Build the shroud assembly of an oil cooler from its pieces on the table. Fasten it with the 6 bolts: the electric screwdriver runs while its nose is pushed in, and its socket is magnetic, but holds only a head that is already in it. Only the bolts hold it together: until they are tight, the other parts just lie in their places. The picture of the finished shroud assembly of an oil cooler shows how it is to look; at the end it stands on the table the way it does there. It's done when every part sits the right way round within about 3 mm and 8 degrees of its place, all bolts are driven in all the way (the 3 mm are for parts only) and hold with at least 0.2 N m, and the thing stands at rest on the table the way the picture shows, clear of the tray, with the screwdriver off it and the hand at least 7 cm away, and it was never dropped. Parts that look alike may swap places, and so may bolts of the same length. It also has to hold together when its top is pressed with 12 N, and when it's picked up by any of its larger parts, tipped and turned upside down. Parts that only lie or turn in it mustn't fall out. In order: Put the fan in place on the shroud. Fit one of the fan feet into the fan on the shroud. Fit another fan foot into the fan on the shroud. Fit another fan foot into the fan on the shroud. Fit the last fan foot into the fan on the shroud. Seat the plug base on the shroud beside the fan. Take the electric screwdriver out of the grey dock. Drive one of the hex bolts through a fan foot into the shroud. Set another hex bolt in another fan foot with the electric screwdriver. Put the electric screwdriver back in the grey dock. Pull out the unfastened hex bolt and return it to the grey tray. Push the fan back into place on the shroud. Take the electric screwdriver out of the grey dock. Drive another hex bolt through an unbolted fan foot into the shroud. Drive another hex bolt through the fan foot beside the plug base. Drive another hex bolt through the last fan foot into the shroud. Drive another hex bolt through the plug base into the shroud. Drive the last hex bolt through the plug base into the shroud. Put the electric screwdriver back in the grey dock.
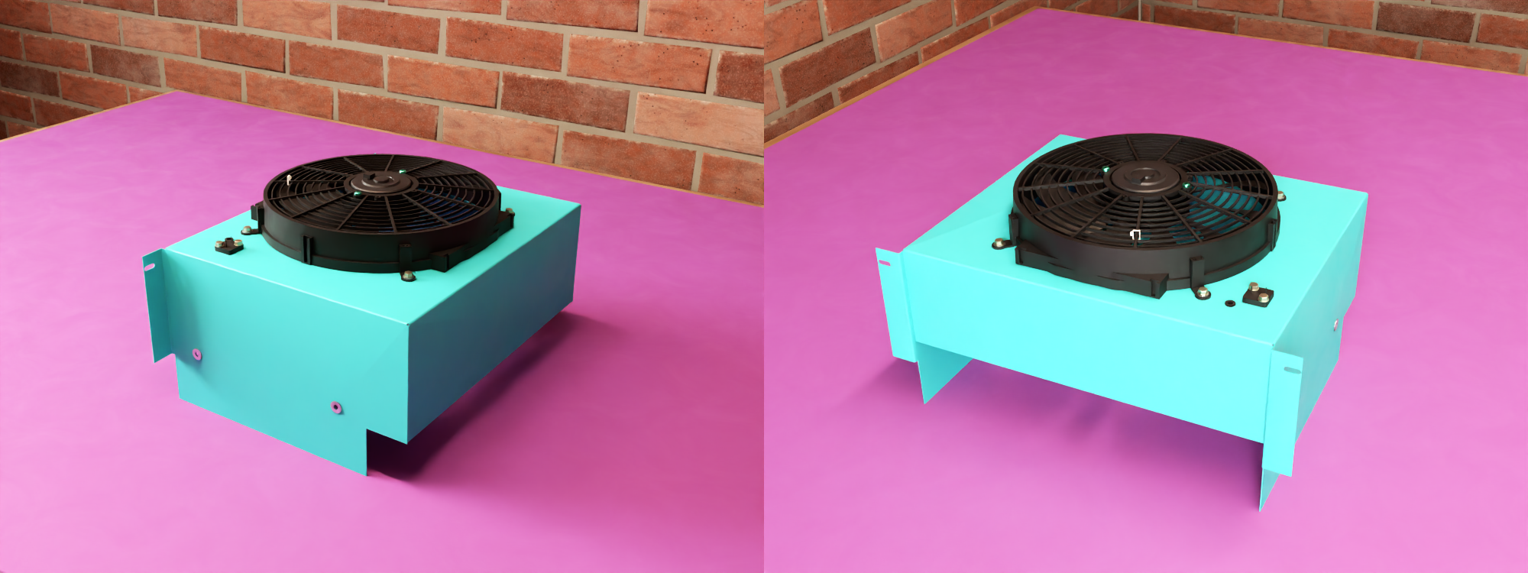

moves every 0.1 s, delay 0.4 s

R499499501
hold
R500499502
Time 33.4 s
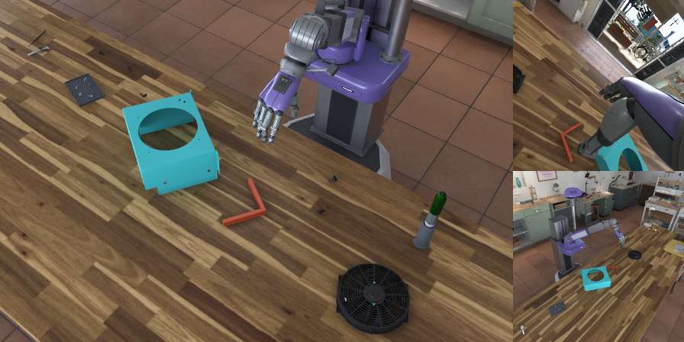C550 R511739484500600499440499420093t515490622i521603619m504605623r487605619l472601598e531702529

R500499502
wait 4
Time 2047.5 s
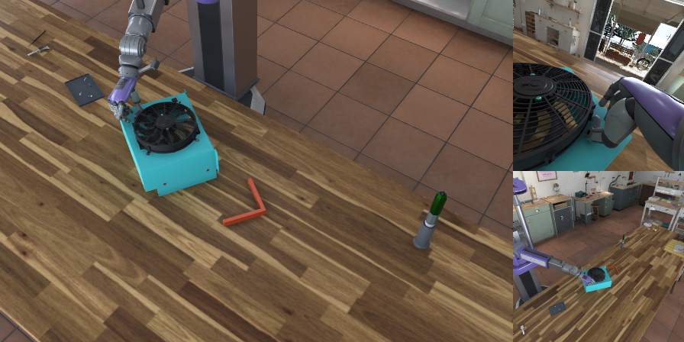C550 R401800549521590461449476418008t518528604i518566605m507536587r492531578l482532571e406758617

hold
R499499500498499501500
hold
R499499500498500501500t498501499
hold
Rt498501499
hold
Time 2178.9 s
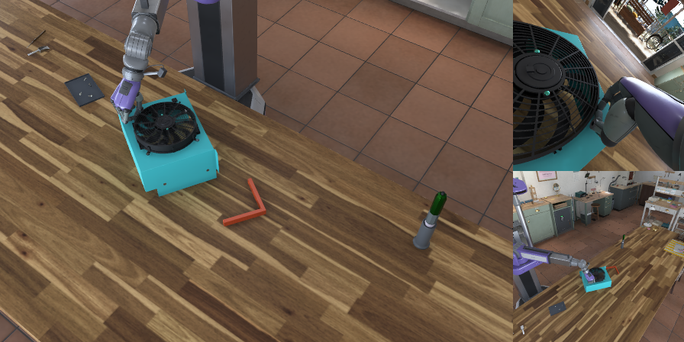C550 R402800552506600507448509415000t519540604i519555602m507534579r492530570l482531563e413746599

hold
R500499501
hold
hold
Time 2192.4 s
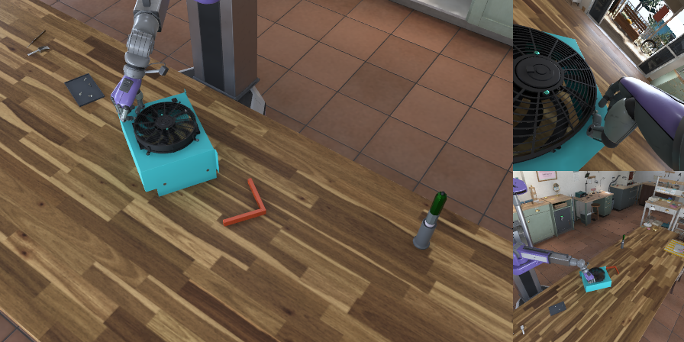C550 R402799553501600500448501415001t518533603i519562604m506535586r492531577l482532569e415747603

hold
hold
hold
hold
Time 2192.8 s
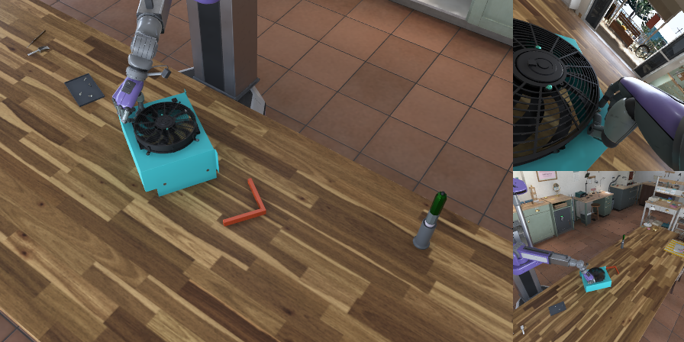C550 R401801552499600497448497415002t518533604i518563605m506537586r491532578l482532570e416750604

hold
hold
hold
Rt500502500i500499500
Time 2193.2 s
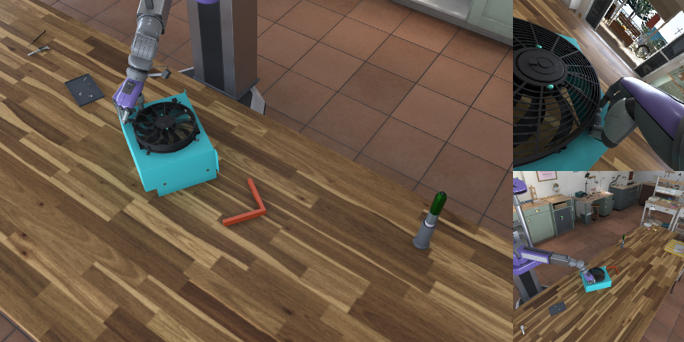C550 R402802552499600497448497415002t518533604i518563604m506536587r491532578l481532570e416750604

Rt500502499r500500499
Rt500504498i501496498m500499497r500499497l501500498
Rt500505498i501495498m500498496r500499496l502499496
Rm500498496r500499496
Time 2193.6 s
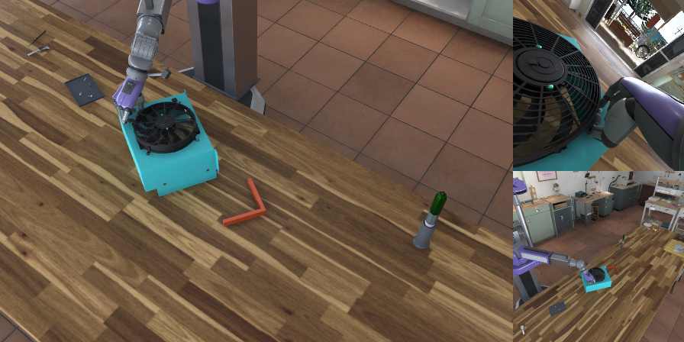C550 R402802552499600497448497415002t518533604i518563604m506536587r491532578l481532570e416750604

Rt500503499i500497499m500498496r500499496l502500496
Rt500503499m500498496r500499496l502500496
Ri500497499m500499496r500499496l501499496
Rt500503500m500499496r500499496l501499496
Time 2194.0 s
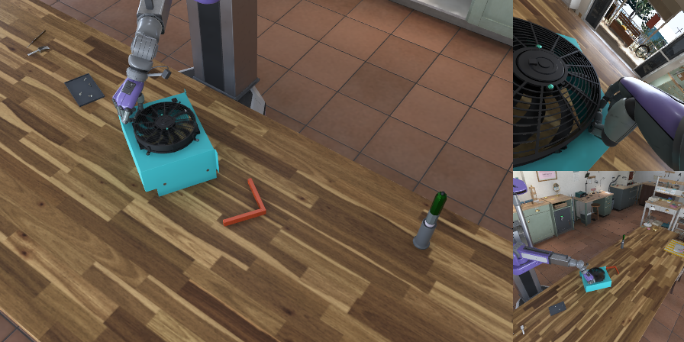C550 R402802552499600497448497415000t518538602i519559603m506534583r491531575l483531567e416750604

Ri501496499m500499496r500499496l500499496
Rt500500501i500500501m500499496r500499496
Rt500499501i500501501m500501499r500500498l500501502
Rm500502504r500501502l500501506
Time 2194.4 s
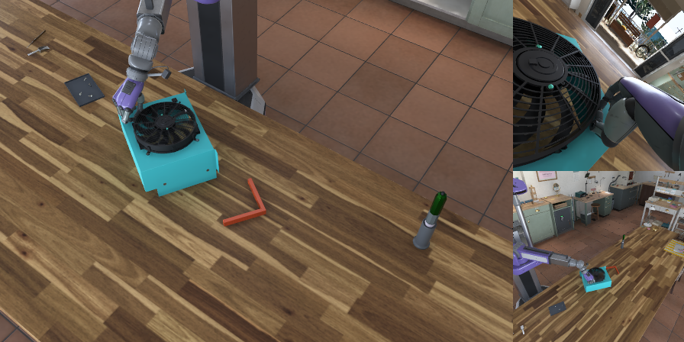C550 R402802552499600497448497415000t518539602i519558603m507533578r491529571l484531561e416750604

R500499501m500501503r500501502l500500502
Ri500499500m500499499r500500499l500499498
Rt500501500i500498499m500503508r500502506l499502508
Rt501504498i501496497m500502506r500501504l500502507
Rt501505498i501495497m500501500r500500498l500501502
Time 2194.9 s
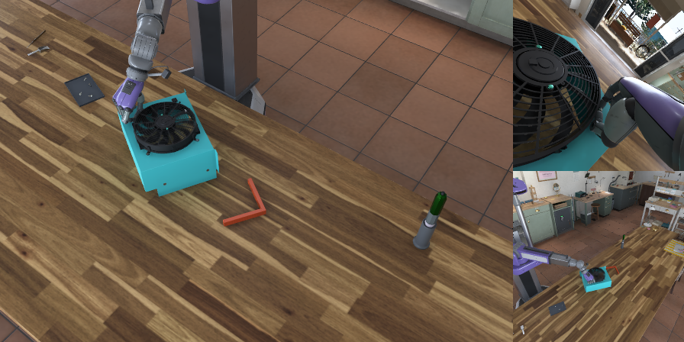C550 R402802552499600497448497415000t517539603i519559604m507533577r492529571l483531562e416750604

Rm500498496r500499496l501499496
Rm500499496r500499496
Rm500499496r500499496l501500496
Rt500503498i500497499m500499496r500499496l501500496
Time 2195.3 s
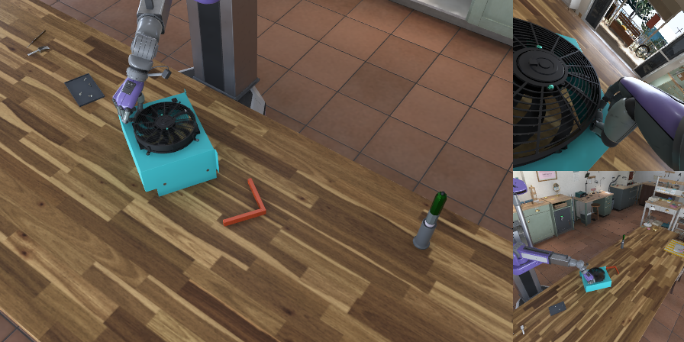C550 R402802552499600497448497415000t518540603i519558603m507535582r492531574l483532566e416750604

Ri500498499m500499496r500499496
Rt500503498m500499496r500500496
Rt500503499i500498499m500500498
Rt500500501m500501500r500501499l500500502
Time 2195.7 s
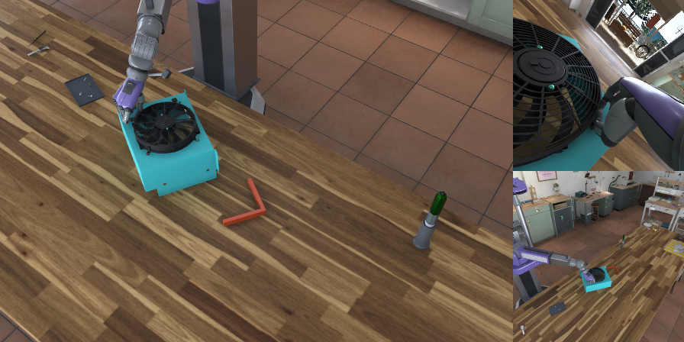C550 R402801552499600497448497415000t518539603i519557603m507533577r492529569l483531560e416750604

Rt500497502i500502501m500503509r499501508l499501509
hold
Rt500497501m499503509
Rt500498501m499502507r500501503l500501505
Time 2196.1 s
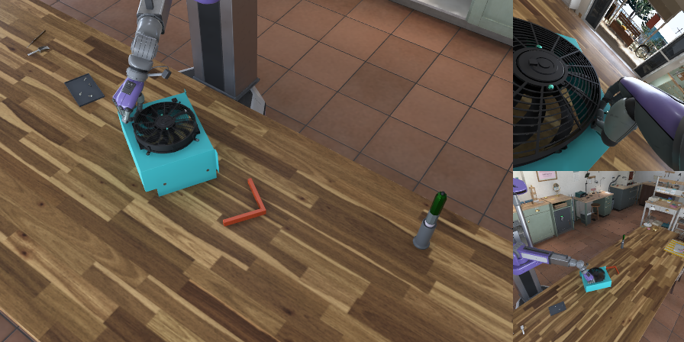C550 R402802552499600497448497415000t518542602i519555602m507533574r492529566l483531559e416750604

Rt500498501r500501503l500501502
Rm500500502r500501503l500501502
Rt500498501l500501502
hold
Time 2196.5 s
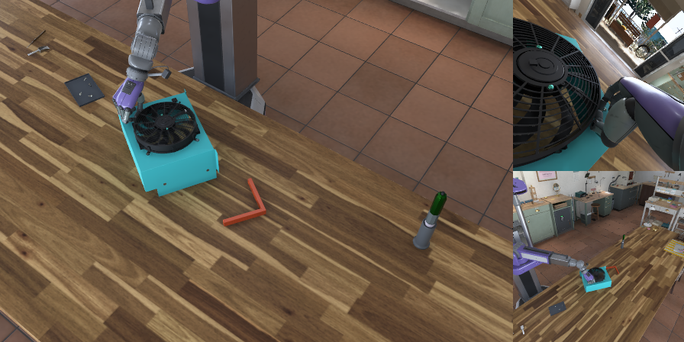C550 R402802552499600497448497415000t518539603i519557603m506536585r491530575l482532568e416750604

Rt500499502l500500501
Rt500499501
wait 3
Rt499499501
hold
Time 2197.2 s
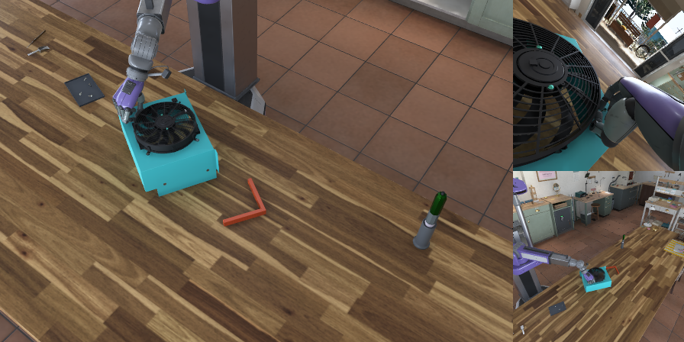C550 R402801552499600497448497415000t517539604i519557603m506536587r491531578l482532571e416750604

hold
Rt500499502
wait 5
Rt501498501
hold
hold
hold
hold
R500499501t500502501i500498500
R500498501t500504500i500496499
R499496501i500496499
R499495501
R499495501t500502500
hold
hold
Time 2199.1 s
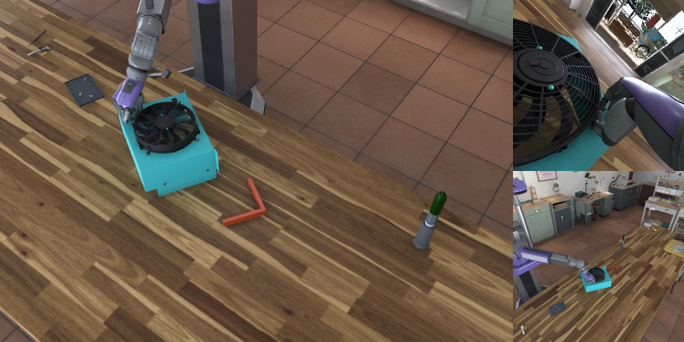C550 R402801552499600497448497415000t518541604i520554603m506536587r491531578l482532571e416749604

Rt500498499
Rt501501497i501496498m500499498r500500498l500500498
Rt501504496i501494497m500498496r500499496l501499496
Rt501507496i502494496m500498496r500499496
Ri501494496m500498496r500499496l502499496
Rm500498496r500499496l502499496
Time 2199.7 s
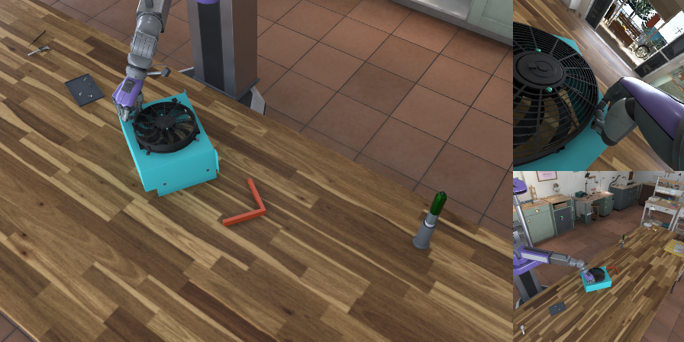C550 R401800552499600497448497415000t518541604i520553603m506536586r491531578l482532570e416748604

Ri498496497m501499496r500499496l501499496
Rm501499496r500499496l501499496
Rm500499496r500499496l501499496
Rm500499496r500499496
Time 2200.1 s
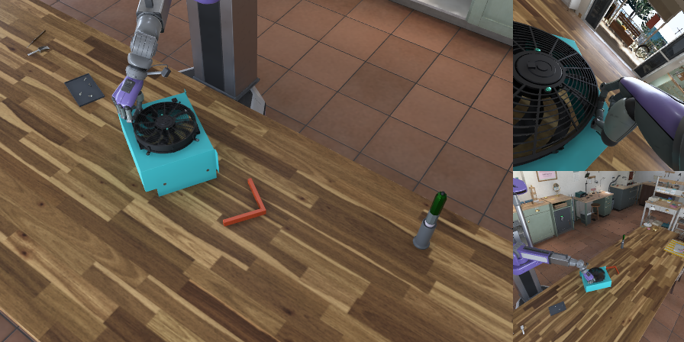C550 R401800552499600497448497415000t518542603i524551601m506533581r491530573l484531565e416748604

Ri498495497m500499496r500499496l500500498
Rm500500496r500500496
Ri498496497l500501499
Rt501506496m500501498r500500497l500501499
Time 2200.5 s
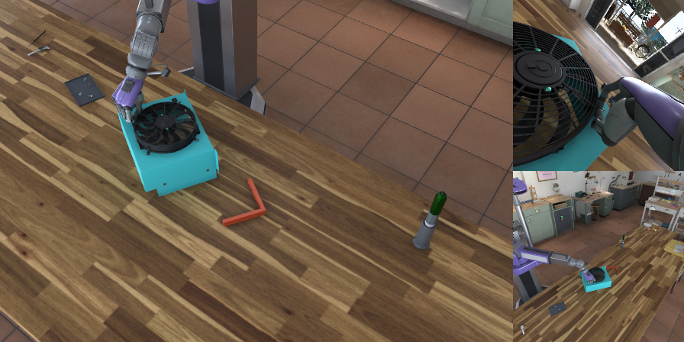C550 R401800552499600497448497415000t518542603i523551602m507532576r492529569l484530560e416748604

Ri498496497m500501498r500500497l500501499
Ri499495496
Rr500501498
hold
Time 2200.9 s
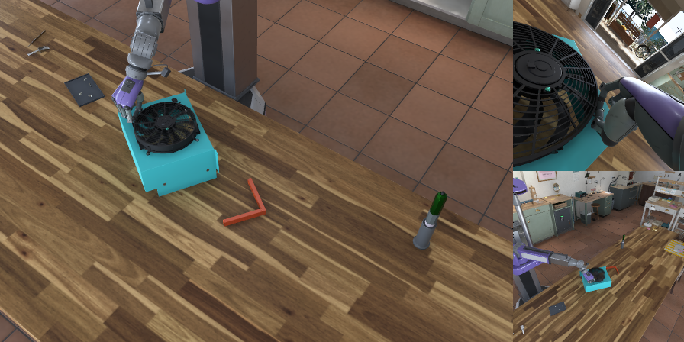C550 R401800552499600497448497415000t518542603i522551602m507532572r492528566l484530558e416748604

hold
Rr500500499
hold
hold
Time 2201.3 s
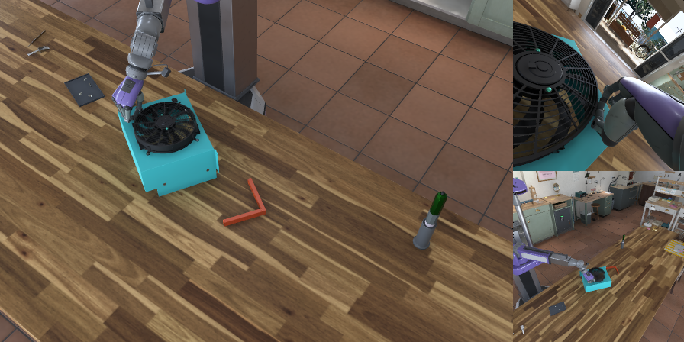C550 R402800552499600497448497415000t517542603i521551601m507533570r492529564l483531557e416748604

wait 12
R500497501t501505497i500496497m500500501r499500500l500500501
R500494502t501500500i499501500m500501507r500500503l500500502
R499490502501500499500t500493501i498508502m500503510r500501510l500500508
R499487501t500491501i498511503m499503513r500501508l499501512
R499488501502500499500t500492501
Rr500502506l499501506
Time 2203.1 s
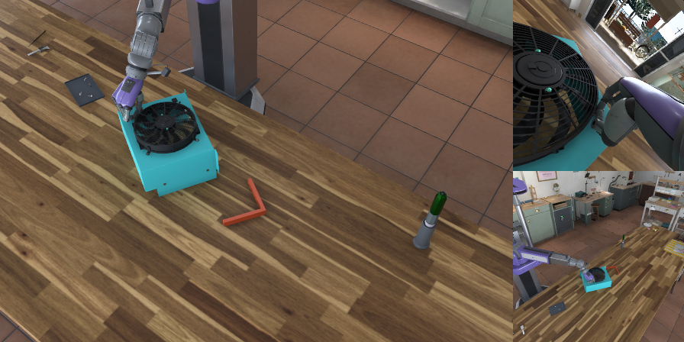C550 R402799552499600497448497415000t517542603i520552602m507533572r492529565l483531557e416748604

Rt500498500m500501502r500501503
Rm500501502r500501503
Rl501501501
Rm500500501
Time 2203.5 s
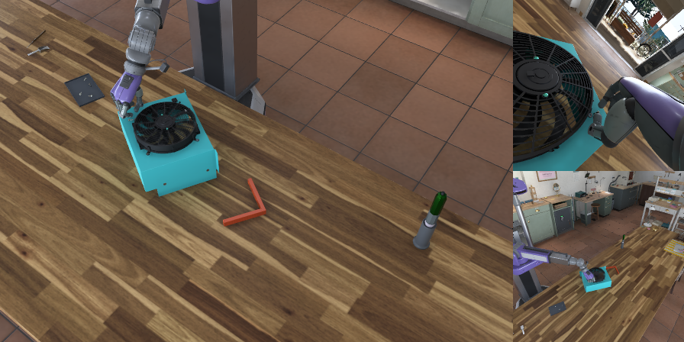C550 R401795553500600499448499415001t517533604i518562604m506536585r492530575l482532568e415744604

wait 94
R499498501500497500500t500501500
R498499500499493500500
R497499500499488499500
R496500500500484499500
R495500500500482500500
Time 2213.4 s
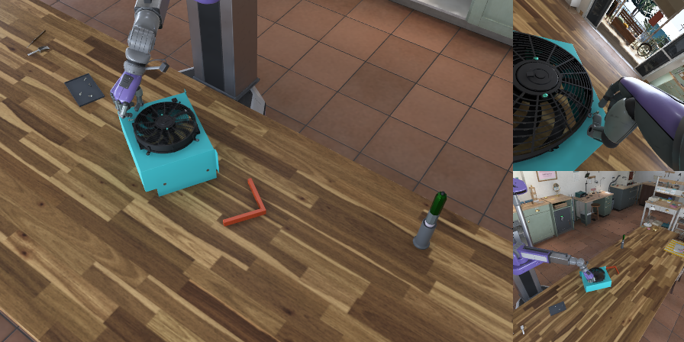C550 R401795553500600499448500415003t517532604i518563605m506536587r492531578l482533570e415744604

R496500499500481500500
R496499500500481500500
R496499500499481499500
R495500500499481499500
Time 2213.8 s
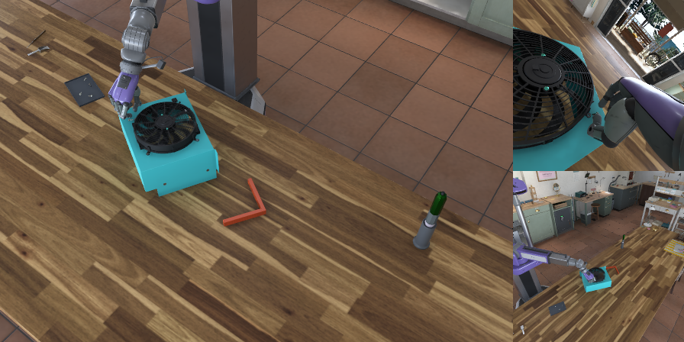C550 R400796552501600499465500406002t518533604i518563605m506536587r492531578l482533570e409744605

R495501499500482499500
R496500500500484500500
R497500500500487500500
R499499501500492499500
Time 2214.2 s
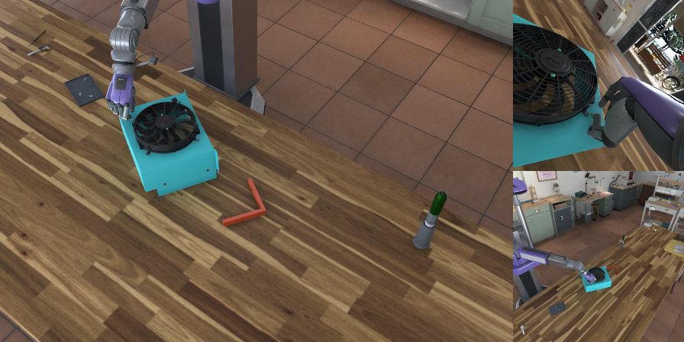C550 R399796552501600499492499400002t518533604i518563605m506536587r492531578l482533570e401744605

R499499501500497499500
hold
R499499501500500500500
hold
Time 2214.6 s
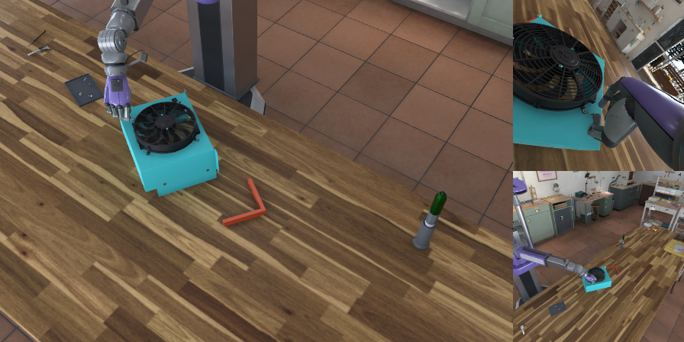C550 R397796551501600500514499401002t518533604i518563605m506536587r492531578l482533570e395745603

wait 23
R500503502
R500508502
R500509501
R499507501
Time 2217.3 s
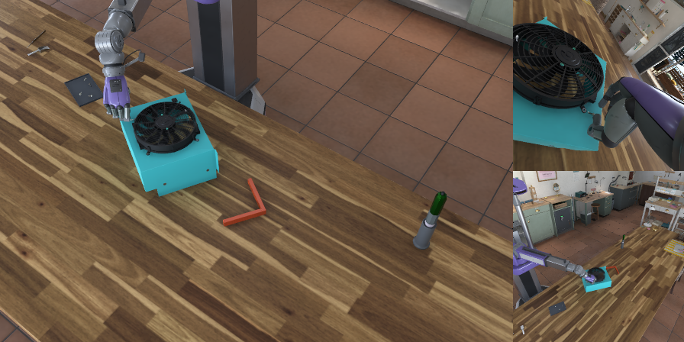C550 R397796551502600500515500401002t518533604i518563605m506536587r492531578l482533570e395745603

R499505501
R499504501
hold
hold
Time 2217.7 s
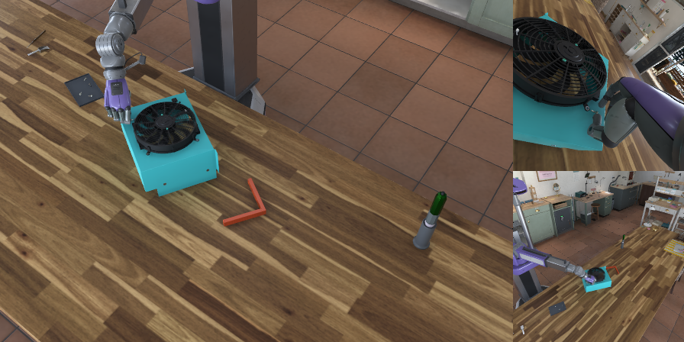C550 R397800551502600500515500401002t518533604i518563605m506536587r492531578l482533570e395748603

hold
Ri500499500
hold
hold
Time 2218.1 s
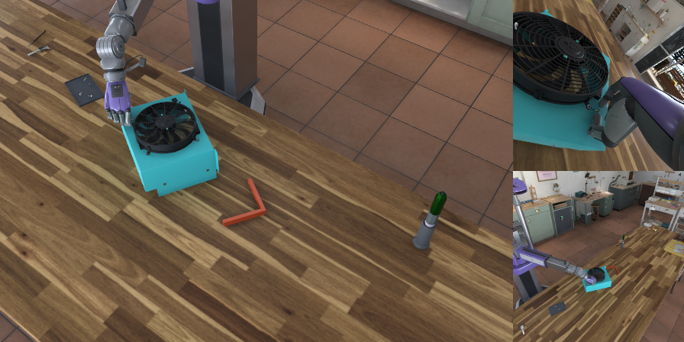C550 R397801551502600500515499401002t518533604i518563605m506536587r492531578l482533570e395749603

hold
R500500502
hold
R500501501
hold
Ri500501500
Ri500501501
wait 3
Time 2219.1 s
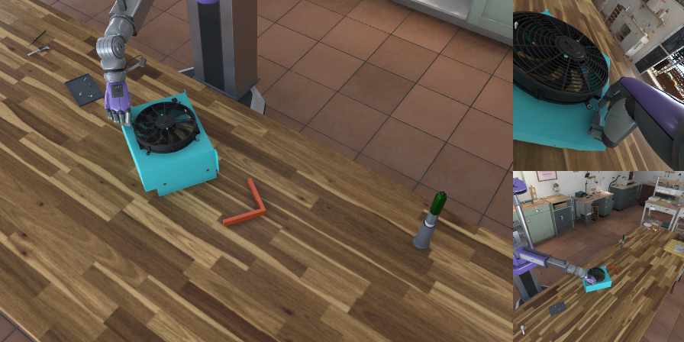C550 R397802551502600499515499401001t517533604i518562604m506536587r492531578l482533570e395749603

hold
Ri499502502
hold
hold
hold
hold
hold
hold
Ri499503502
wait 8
Ri499503502
hold
hold
Ri499504502
hold
hold
hold
hold
Ri499504503
hold
hold
hold
hold
hold
Ri499504502
hold
Ri499503502
R500501501t500501500i500499500
R501501501t500503499i500497499m500499498r500500498l500500499
Rt501506497i501494497m500498496r500499496l501499496
R501500501m500498496r500499496
R500499502500500501500t501504498i501496498m500498496r500499496l502499496
Rt499498502i499503502m500501503r499501503l500501502
R500499501m500501503r499501503l499500502
Ri499503502
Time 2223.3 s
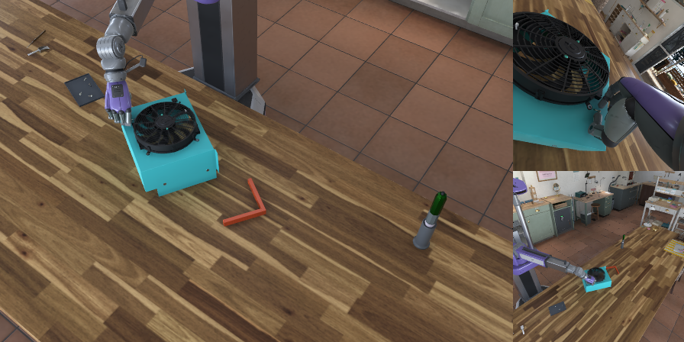C550 R398802551502600500515499401000t518537602i519558603m506535584r492531575l482532568e395749603

Rt500498501m500501502r500500501l500501502
Ri499502501r500500501l500501503
Rl500501502
Rm500501501
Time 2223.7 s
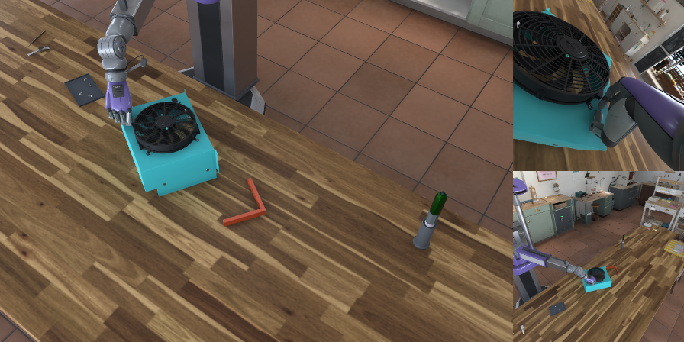C550 R398802551501600500515500401000t517537603i519559603m506535585r491531577l482532568e395749603

Ri499502501l500500501
Rt500501500i500501501
R499500501i500500501
Rt500503498i500497499m500499498r500499498l501500499
Rt501506497i501495497m500498496r500499496l501499496
R499500501i501495498m500498496l502499496
Rt501504499m500498496r500499496l502499496
Rt499497502i499503502m500501503r500501503l500501502
Rm500501503r500501503l500500504
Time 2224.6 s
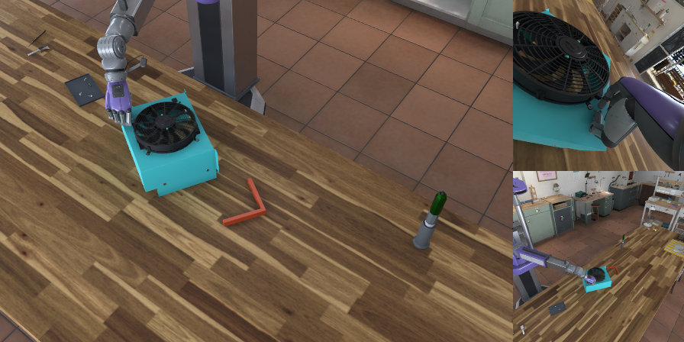C550 R398802551501600500515500401000t518538603i519558603m506536586r491531578l482532570e395749603

Rt499497502
Rm500501502l499501502
Ri500502501m500501501
Rt500499501i500502502l500501501
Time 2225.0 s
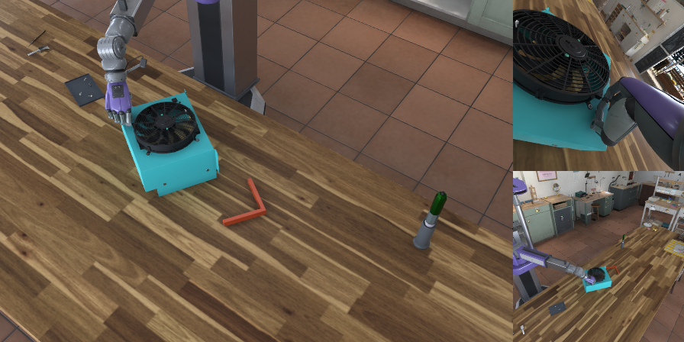C550 R397802551501600500515500401000t518540602i519556602m507534584r491531576l483532567e395749603

Rt500501501i500499501
R500500501t500504501i500496500
Rl500500501
Rt500503500i500496499
hold
Rt500498499
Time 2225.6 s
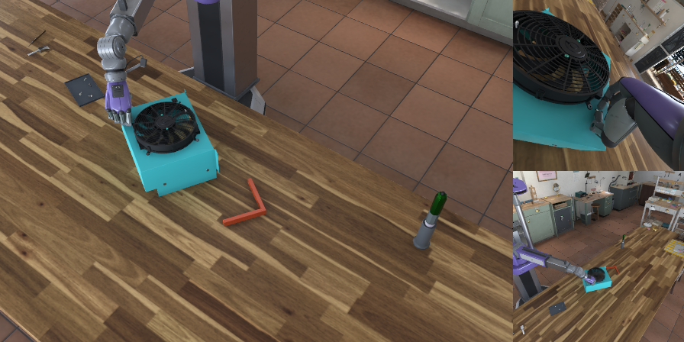C550 R397802551501600500515500401000t517539604i519557603m507536586r491531578l482532570e395749603

Rt501500498i501497498m500499497r500499496l501500498
Rm500498496l501499496
Rt501503499i501497498m500498496r500499496
Rm500498496r500499496l501499496
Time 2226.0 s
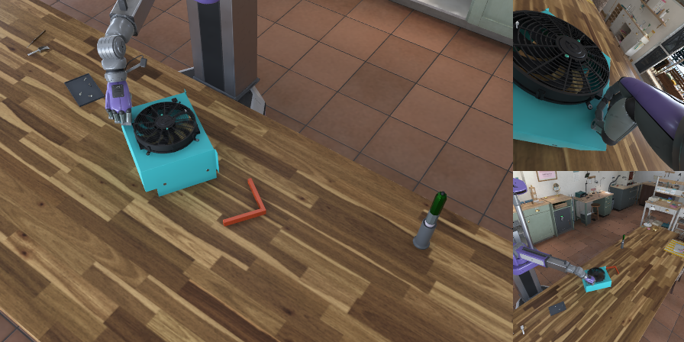C550 R397802551501600500515500401000t517542604i520554603m507536586r491531578l482532570e395749603

Rt500504499i500496498m500498496r500499496l501500496
Rt500504498m500499496r500499496l502500496
Rm500499496r500499496l501500496
R500498501m500499496r500499496l501500496
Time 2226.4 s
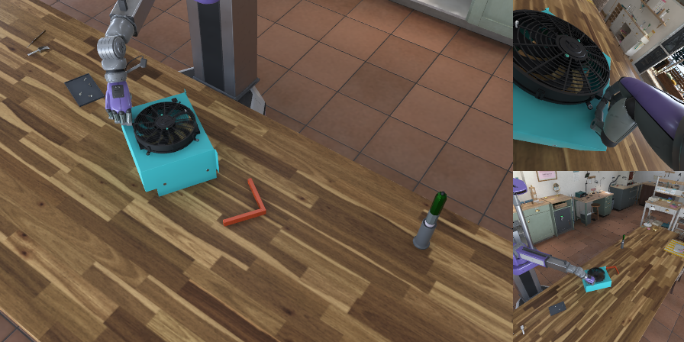C550 R397802551501600500515500401000t518541603i520552602m507534582r491530575l482531566e395749603

Rm500499496r500499496
R500497501i501496497m500499496r500499496l500500497
R500496501m500500497r500500496
R500495501m500500497
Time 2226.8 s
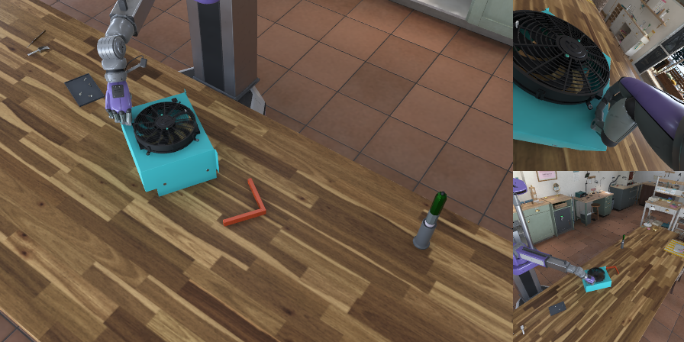C550 R397802551501600500515500401000t518541603i520552602m507532577r492529570l483531561e395749603

R499495501m500501498r500500497
Rm500501498r500500497
Rm500501498
hold
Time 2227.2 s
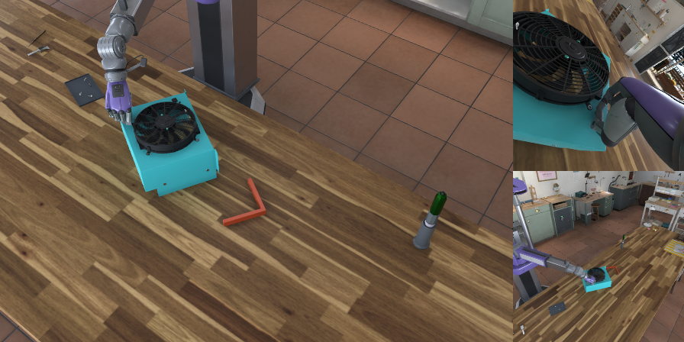C550 R398801551501600500515500401000t518541603i520552602m507532573r492528566l483531557e395749603

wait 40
Ri501495496
hold
hold
hold
